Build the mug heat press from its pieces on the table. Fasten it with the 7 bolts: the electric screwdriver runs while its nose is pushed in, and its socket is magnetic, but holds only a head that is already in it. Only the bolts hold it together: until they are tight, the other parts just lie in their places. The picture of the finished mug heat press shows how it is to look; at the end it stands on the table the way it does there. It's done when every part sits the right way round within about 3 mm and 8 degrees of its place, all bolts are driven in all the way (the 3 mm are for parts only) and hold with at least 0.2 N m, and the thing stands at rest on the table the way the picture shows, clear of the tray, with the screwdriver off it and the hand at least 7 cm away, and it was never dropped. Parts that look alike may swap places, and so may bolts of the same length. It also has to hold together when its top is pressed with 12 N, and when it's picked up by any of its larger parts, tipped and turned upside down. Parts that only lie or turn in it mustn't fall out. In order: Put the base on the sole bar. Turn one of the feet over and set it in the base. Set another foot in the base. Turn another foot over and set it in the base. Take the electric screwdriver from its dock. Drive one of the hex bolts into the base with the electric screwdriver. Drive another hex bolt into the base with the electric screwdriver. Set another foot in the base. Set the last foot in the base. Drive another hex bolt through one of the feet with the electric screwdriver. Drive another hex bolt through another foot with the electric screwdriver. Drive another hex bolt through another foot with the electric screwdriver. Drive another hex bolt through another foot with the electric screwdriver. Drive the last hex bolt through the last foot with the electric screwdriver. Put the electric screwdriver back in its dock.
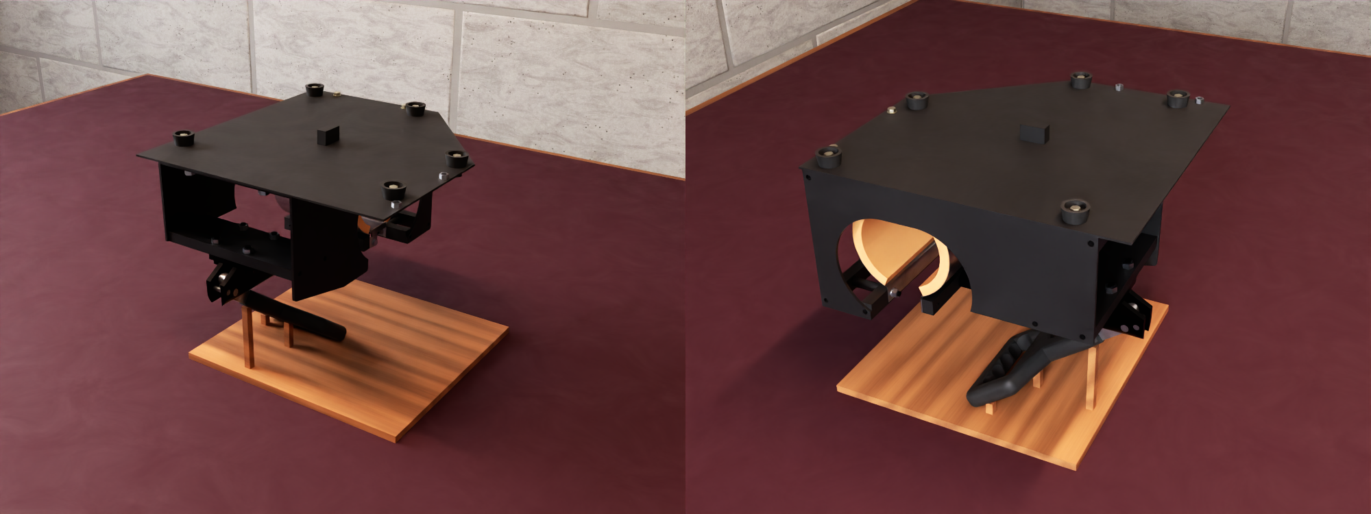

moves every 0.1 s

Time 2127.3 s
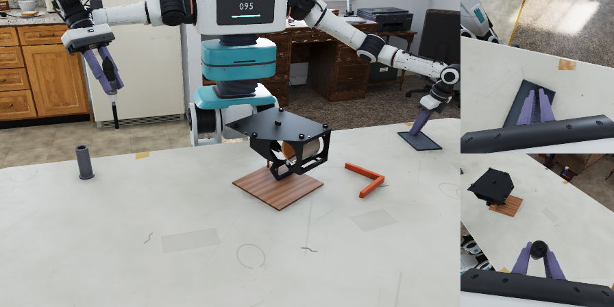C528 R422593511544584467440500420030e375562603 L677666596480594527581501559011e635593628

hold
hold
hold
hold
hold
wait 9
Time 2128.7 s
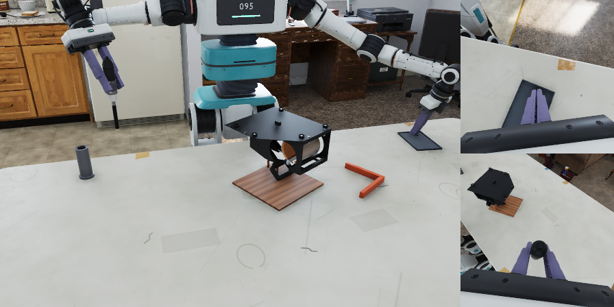C528 R422593511544584467440500420030e375562603 L678666596480594527581500559002e635593628

hold
hold
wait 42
R504498500 L498502500
R509495502 L499498500
R518491504 L501493499
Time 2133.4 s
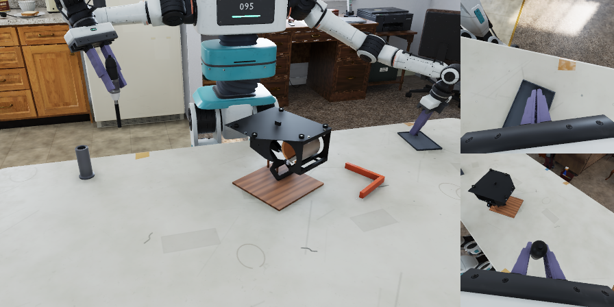C528 R425591512543584466439500420030e375562602 L677666596480594527581501559002e635593628

R528489506501500499500 L504487496500501500500
R537488508501500498500 L507485491499503499500
R544487510501500497500 L512487483499504499500
R546486512501499496500 L512489477498506499500
R546484512501499495500 L508488470497509498500
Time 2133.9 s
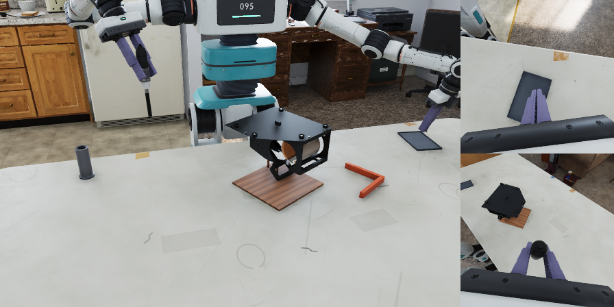C528 R447585517547582468440504420030e376557598 L682658587483595526585501552002e636587619

R546484513501499494500 L500487470497512497500
R544486514501499494500 L489486472495515497500
R542487513501499493500 L480486477493519497500
R540489510501499493500 L474485482492521498500
R539491509501499492500 L469484485491523499500
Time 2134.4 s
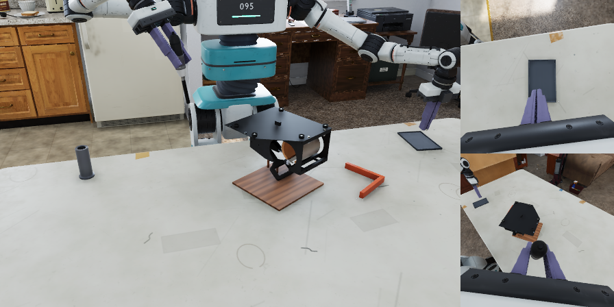C528 R471578523557577471442512420030e378550591 L673650574497598517598499520002e635591624

R540492510501499491500 L467485488491527500500
R540491512500499490500e505489492 L467487489490529502500
R541491512500498490500 L467488490489530503500
R541491512500498490500 L467489491489530504500e504500525
R541495512500498490500e508490488 L467490492490530505500
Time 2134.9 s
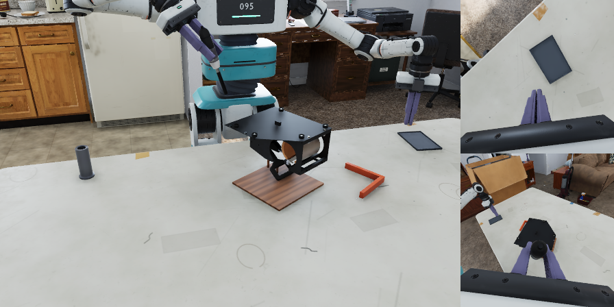C528 R494574530571566473447523418030e381544585 L655643568499600498593500464002e636594639

R542497511499497490500 L467489491490530506500
R543498511499497490500 L465488490490530507500e505491514
R544500513499498491500 L463489490491530508500
R544502513499498492500 L463490489492529508500
R545504513498498492500e526479474 L461489487493528509500e500500492
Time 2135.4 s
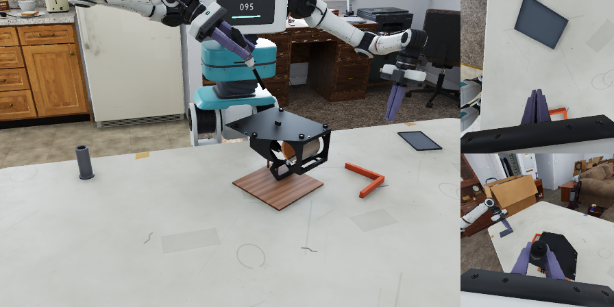C528 R518575537581553476455530416030e390536574 L635637563482597486559500419002e637593644

R546506512498498493500 L459488487495526509500e503494488
R547507512499498495500 L458488489496523508500
R549510511499498496500 L457489489497520508500e500498483
R549512509499498496500 L456491488498517507500
R547517508499499496500 L458492488498514506500e498498480
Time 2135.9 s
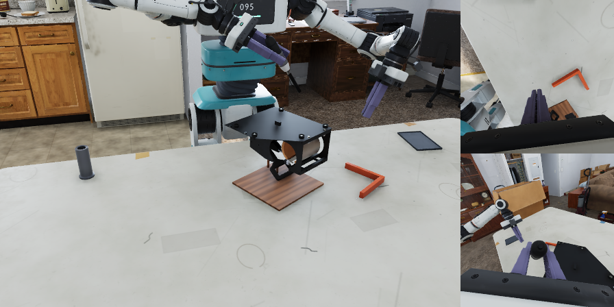C528 R545581543586546478461532414030e411535553 L611632556464593492523500403002e637592634

R544523508499499496500 L458494489499511505500
R539526505 L459495490499508503500e494505480
R532528502499500498500 L460498491499506502500
R522524500 L466500492500504502500
R515518499 L473503494500503502500
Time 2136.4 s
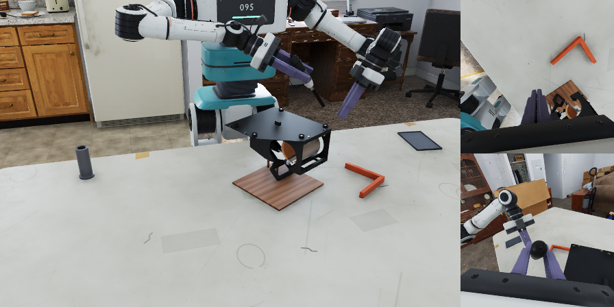C528 R563595546588543479463533413030e431555542 L591630551459591496510500400002e633595623

R510513499 L481504497
R508509500 L488503499499501501500
R504504499 L494502499
hold
R499500500
hold
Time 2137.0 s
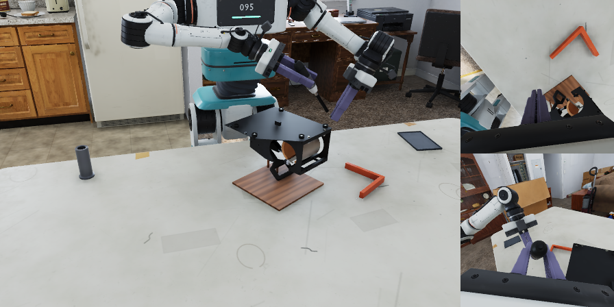C528 R566598546588543478463533413030e435559541 L586632550457590496508500400002e631597622

hold
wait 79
R500500500
R502502500e503500499
R504504499 Le500499500
R504505499
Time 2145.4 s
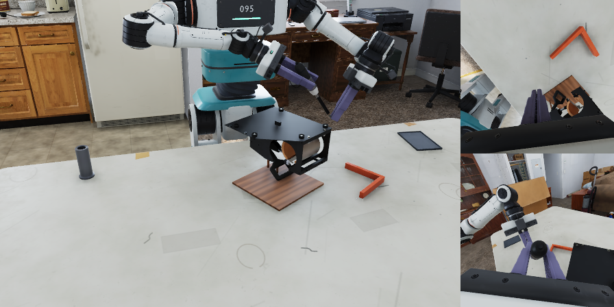C528 R567599545588542478463533413030e436560540 L586631550457590496509500400002e632597621

R503503500 L500498500
R502505501
R503502500
R502501501
R501500501
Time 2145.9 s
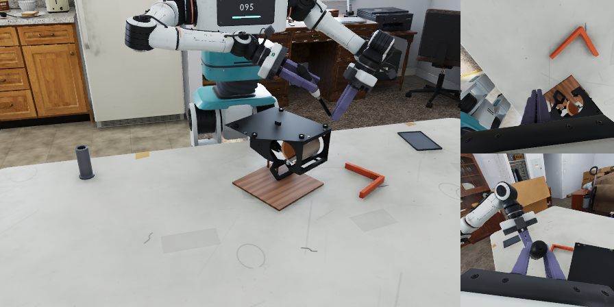C528 R568601546588542478463532413030e438561540 L586631550458590496508500400002e632596621

R501501500 L500500500
R501501500500500500500
hold
R500501501499499500500
R501500501497496500500
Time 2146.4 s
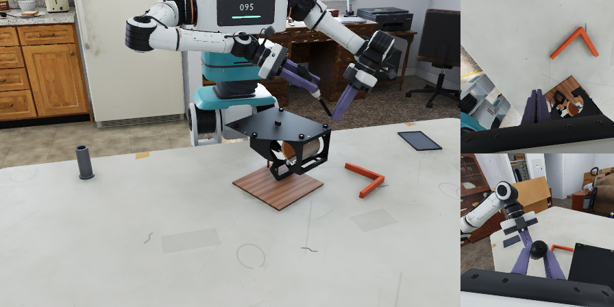C528 R568602546588542479464531412030e438562540 L586632550458591496508500400002e632596622

R501500501495493499500
R501500501495492499500
R501499501495493499500
R500498502494493500500
R500499502495493499500
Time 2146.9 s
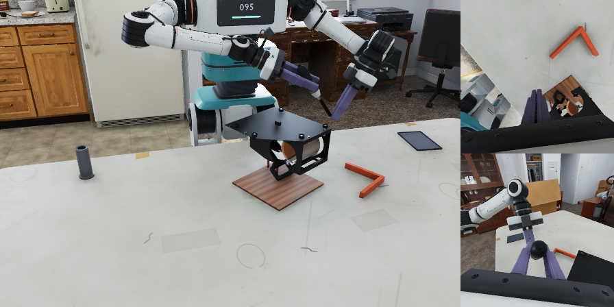C528 R569601547591539488478522405030e436559540 L586631550457590496508499400002e632596622

hold
R500499500499499500500
hold
hold
hold
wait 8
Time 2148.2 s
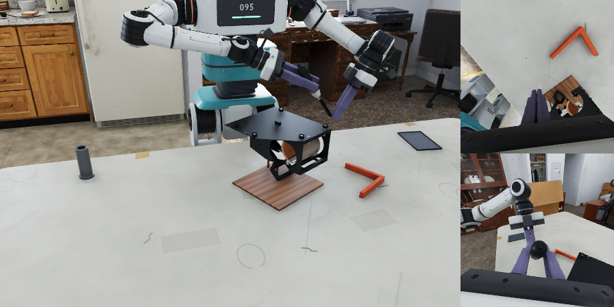C528 R569601547591539489480521404030e435558541 L586631550457590496508500400002e632596622

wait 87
L500501501500500500514
L500501501500500500509
hold
L500500500
hold
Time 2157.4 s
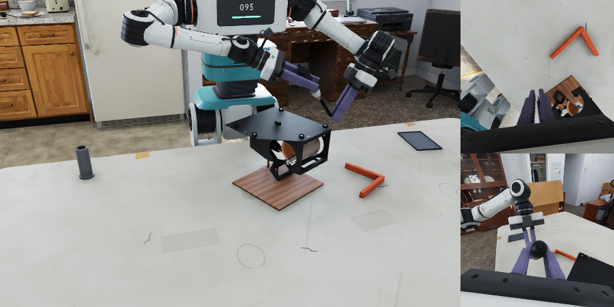C528 R569601546591539489480521404030e436558540 L586632551457590496509500400011e632596622

hold
R499498500 L501499500
R496494500 L502496501
R492490500 L504492500
R490487500500501500500 L506490499
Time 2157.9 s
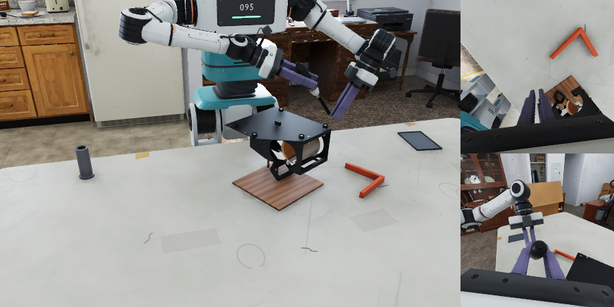C528 R567599546591539489479521404030e434556541 L587630551457590496509500400011e632596622

R488482499500502500500 L508489498500501499504e506488497
R483476498501504501500 L512490499e509482499
R476470496501508502500e481465509 L514492503501502499500e510483504
R469468494501513504500 L513496510500503499500
R466469492502520506500 L511501518500505498500
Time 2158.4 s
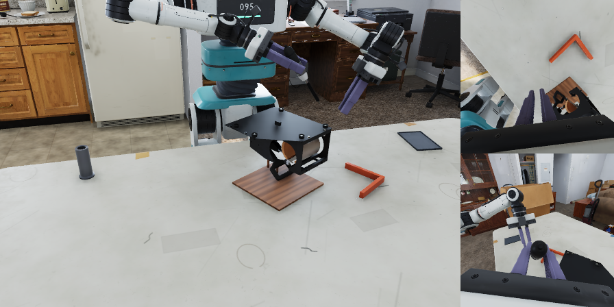C528 R555586544588543477466521408030e425541545 L594625552459591498505500400015e636589623

R466472491504528508500 L511509526500508496500
R467477488506535510500e522452510 L512514527500512494509
R470481483507539511500 L512516523500518491500
R472484479508542511500e549452512 L511515517499522489507
R473488477510543510500 L511513512497524488500e502493499
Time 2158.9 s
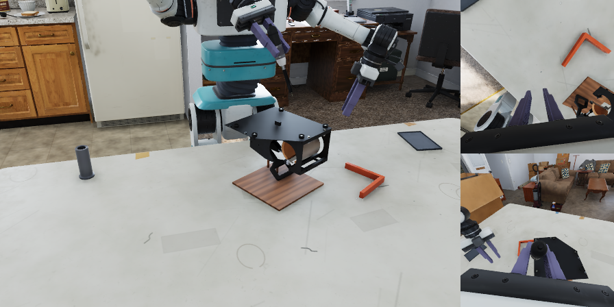C528 R537574537548562437414517452030e438516551 L600632564472596506477500403031e639586630

R472491475511543509500 L511510508496525488508e504489499
R468494470512542508500 L510507505495526488500
R465497465512539507500 L510504502494526489500
R462500463511535505500 L510501501493525490500
R460504464509529503500e501507495 L510497500491525490500
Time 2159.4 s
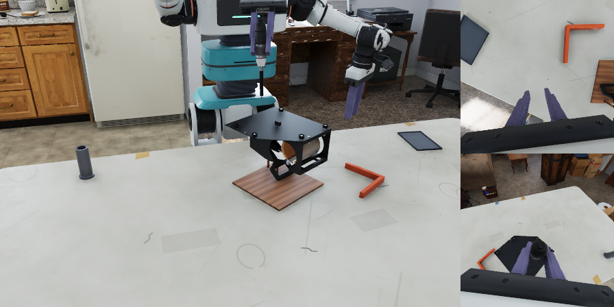C528 R519571520487580441404505528030e454511553 L606636567497600503434500425039e641582631

R460511467507521502500 L508494499491524491500
R465517472504514501500 L506492499492522493504
R476520481502508501500 L505490500492519495500
R488520490501504501500 L505490500493515497500
R496516497 L504491501496510498497
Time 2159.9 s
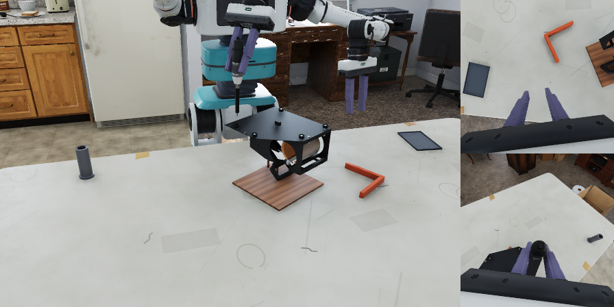C528 R504580507471584453414499551030e449517549 L609631566507599486410500456043e644576639

R499512499e500502499 L502492501498506499500
R500506500500500499500
hold
L500500500
hold
hold
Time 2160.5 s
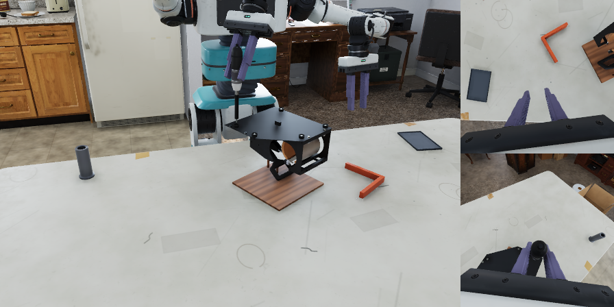C528 R503584507472584453414500552030e449518549 L610629567507598484408501461040e644574640

hold
hold
hold
hold
hold
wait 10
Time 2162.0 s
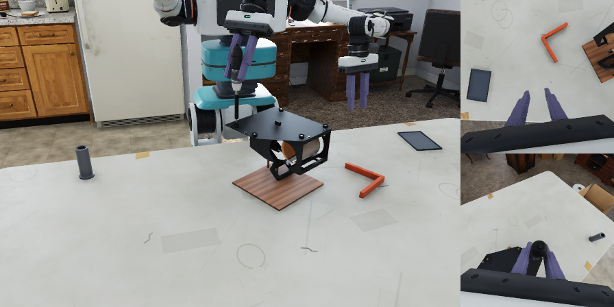C528 R503584507472584453414500551030e449518549 L610629567507598484408500461040e644574640

hold
hold
hold
hold
hold
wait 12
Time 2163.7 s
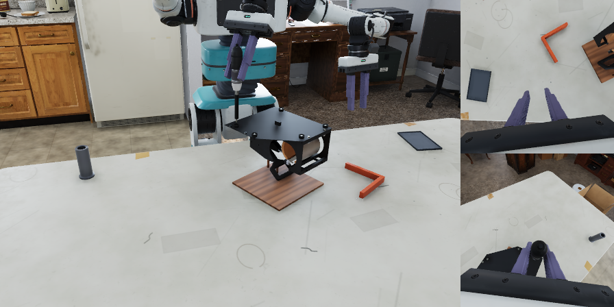C528 R503584507472584453414500551030e449518549 L610629567507598484408500461040e644574640

hold
hold
hold
hold
hold
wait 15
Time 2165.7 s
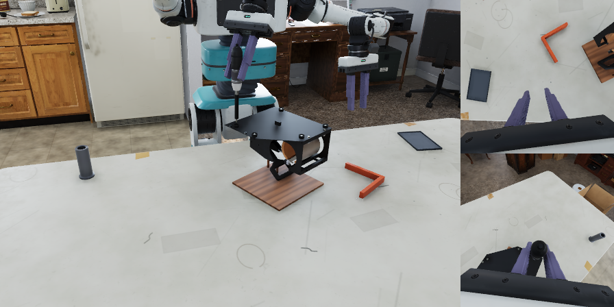C528 R503584507472584453414500551030e449518549 L610629567507598484408500461040e644574640

hold
hold
hold
hold
hold
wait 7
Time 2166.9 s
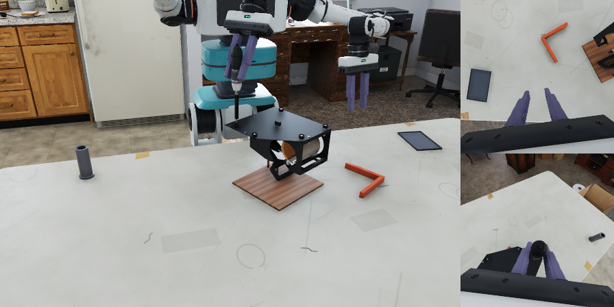C528 R503584507472584453414500551030e449518549 L610629567507598484408500461040e644574640

hold
hold
hold
hold
hold
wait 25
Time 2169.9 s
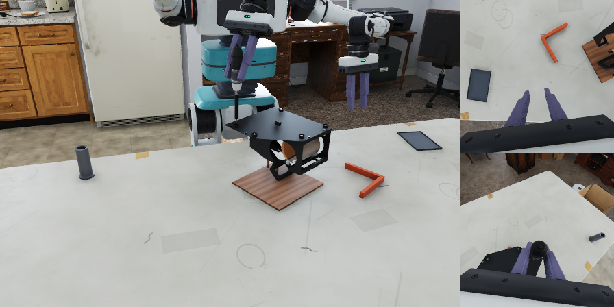C528 R503584507472584453414500551030e449518549 L610629567507598484408500461040e644574640

hold
hold
hold
hold
hold
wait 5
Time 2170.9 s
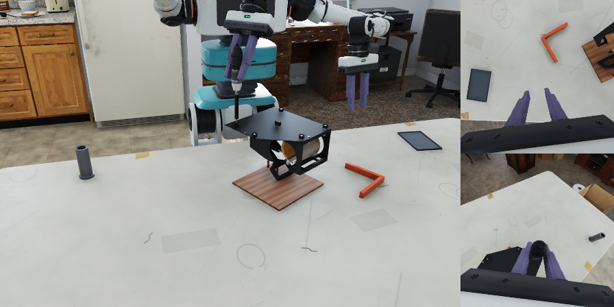C528 R503584507472584453414500551030e449518549 L610629567507598484408500461040e644574640

hold
hold
hold
hold
hold
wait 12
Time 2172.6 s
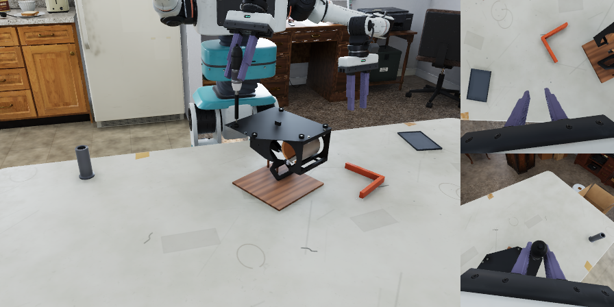C528 R503584507472584453414500551030e449518549 L610629567507598484408500461040e644574640

hold
hold
hold
hold
hold
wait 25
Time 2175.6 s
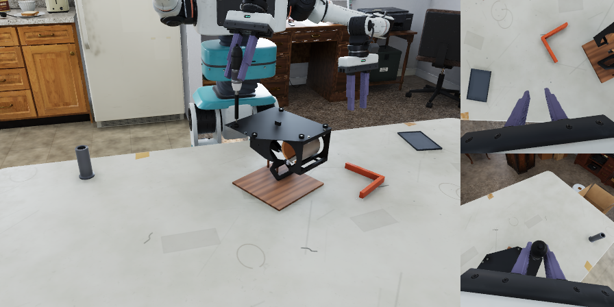C528 R503584507472584453414500551030e449518549 L610629567507598484408500461040e644574640

hold
hold
hold
hold
hold
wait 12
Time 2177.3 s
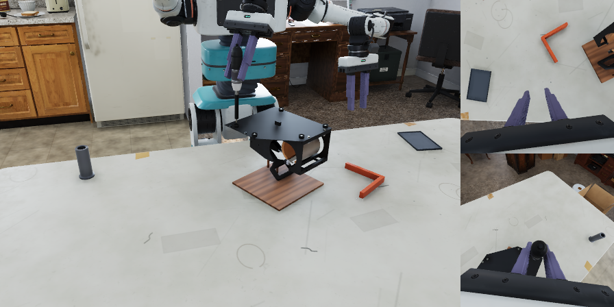C528 R503584507472584453414500551030e449518549 L610629567507598484408500461040e644574640

hold
hold
hold
hold
hold
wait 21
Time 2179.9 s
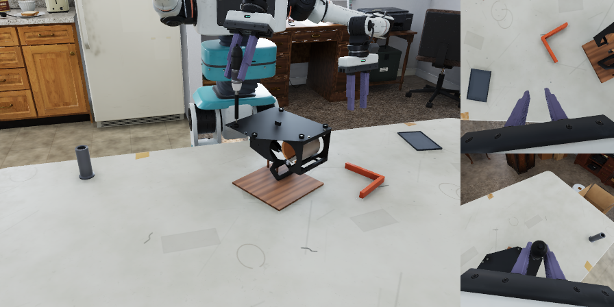C528 R503584507472584453414500551030e449518549 L610629567507598484408500461040e644574640

hold
hold
hold
hold
hold
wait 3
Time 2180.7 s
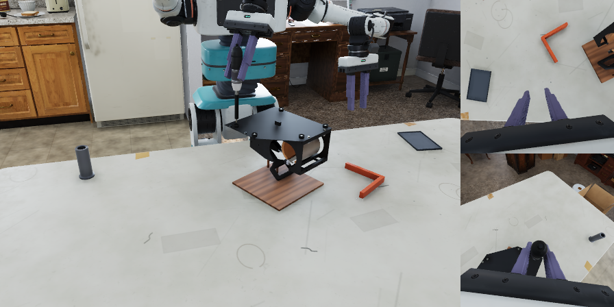C528 R503584507472584453414500551030e449518549 L610629567507598484408500461040e644574640

hold
hold
hold
hold
hold
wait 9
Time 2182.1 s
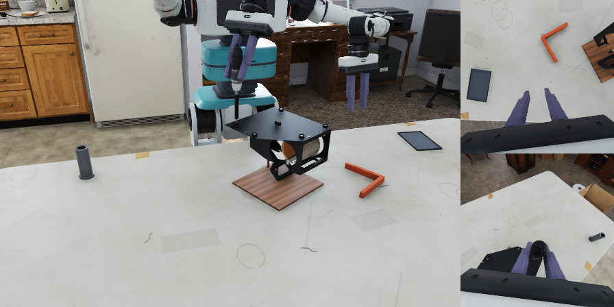C528 R503584507472584453414500551030e449518549 L610629567507598484408500461040e644574640

hold
hold
hold
hold
hold
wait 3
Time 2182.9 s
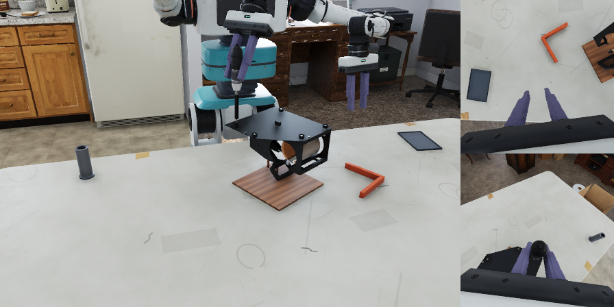C528 R503584507472584453414500551030e449518549 L610629567507598484408500461040e644574640

hold
hold
hold
hold
hold
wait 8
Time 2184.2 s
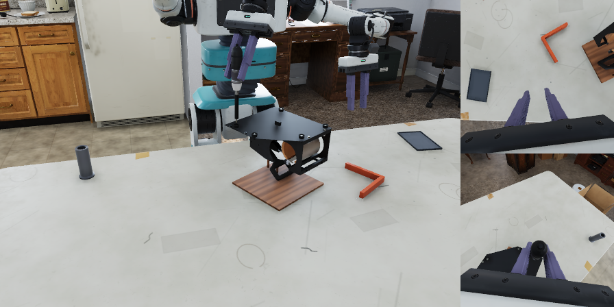C528 R503584507472584453414500551030e449518549 L610629567507598484408500461040e644574640

hold
hold
hold
hold
hold
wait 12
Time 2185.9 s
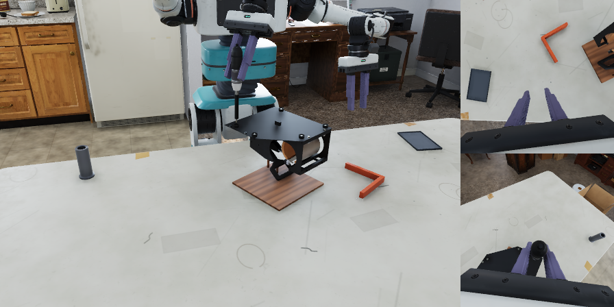C528 R503584507472584453414500551030e449518549 L610629567507598484408500461040e644574640

hold
hold
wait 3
R500501500
R500502500
R499503501
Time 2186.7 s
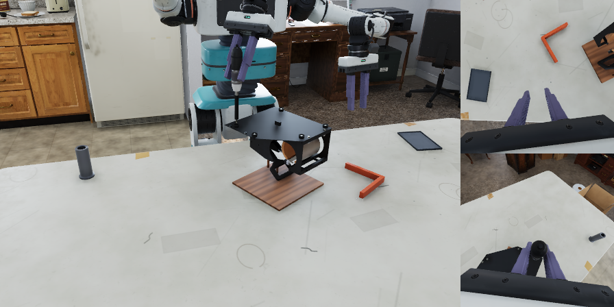C528 R503584507472584453414500551030e449518549 L610629567507598484408500461040e644574640

R500503501
R500503500
R501502500
R501502501
R500502501
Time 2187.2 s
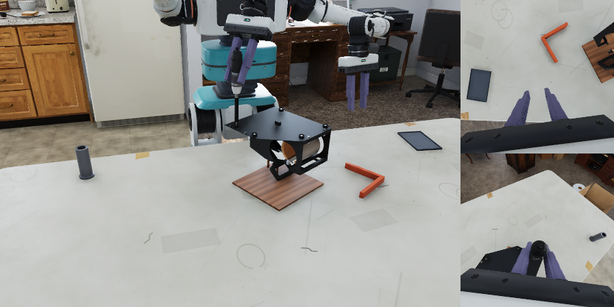C528 R503586507472584453414500552030e449519548 L610629567507598484408500461040e644574640

R500502500
R500502499
hold
hold
hold
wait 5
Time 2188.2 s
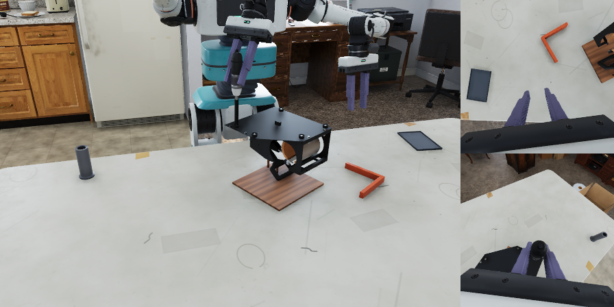C528 R503587507472584453414500551030e449520548 L610629567507598484408500461040e644574640

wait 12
R500499501
hold
R500499501
R500501501
R500502501
R500503500
R500502500
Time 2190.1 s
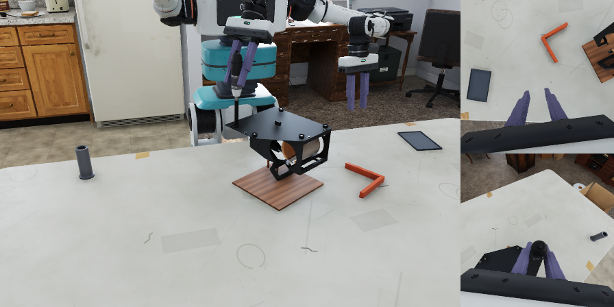C528 R503588507472584453414500551030e449520548 L610629567507598484408500461040e644574640

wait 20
R500501500
R500502500
R499503500
R499505500
R500505500
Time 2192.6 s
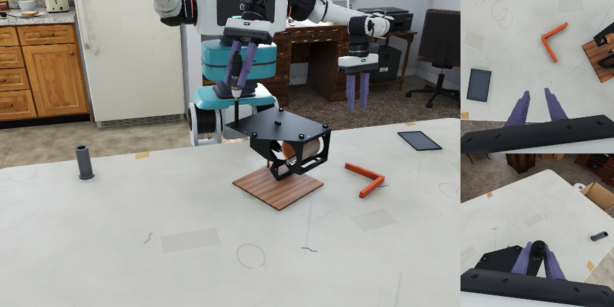C528 R503589507472584453414500551030e449520548 L610629567507598484408500461040e644574640

R500505500
R500505500
hold
hold
R500504499
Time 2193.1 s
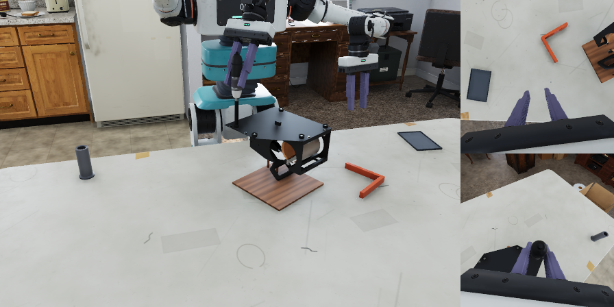C528 R503589507472584453414500552030e449520547 L610629567507598484408500461040e644574640

hold
R500504500
hold
R500505500
hold
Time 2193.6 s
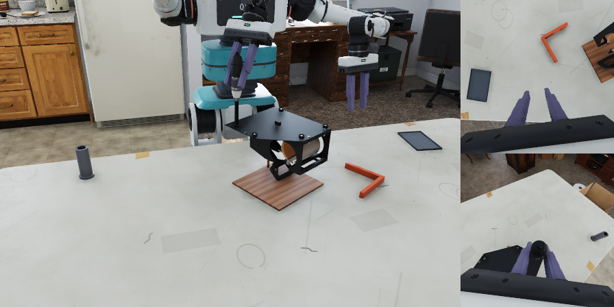C528 R503589507472584453414500551030e449521547 L610629567507598484408500461040e644574640

hold
hold
R499505500
hold
hold
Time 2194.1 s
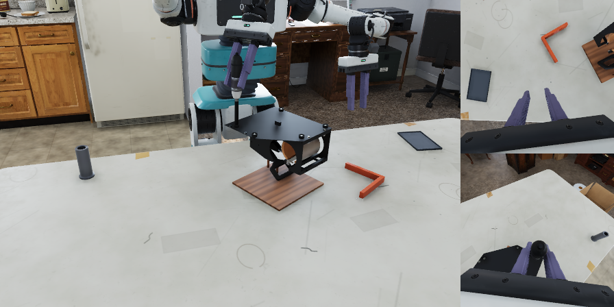C528 R503589507472584453414500551030e449521547 L610629567507598484408500461040e644574640

hold
hold
hold
hold
hold
